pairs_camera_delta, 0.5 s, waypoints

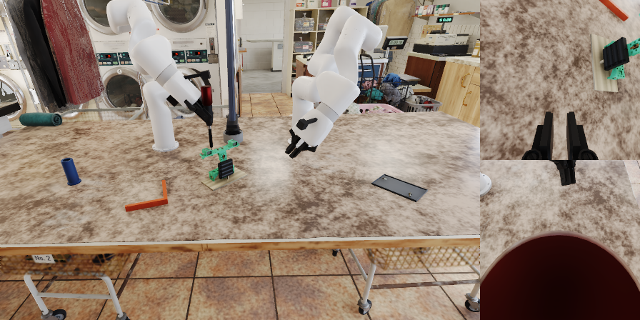R -118 -159 903, 68 67 30, -4 45 -89, 29. L 185 -34 928, -63 74 22, -61 -65 45, 14. Camera 525, -3 -89 -45

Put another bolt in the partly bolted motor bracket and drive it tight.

R: position x=+0 y=-1 z=-1 rotation rx=-0.1 ry=+0.1 rz=+0.0 grip=-29 | L: position x=+166 y=+26 z=+10 rotation rx=+10.3 ry=-16.9 rz=-27.4
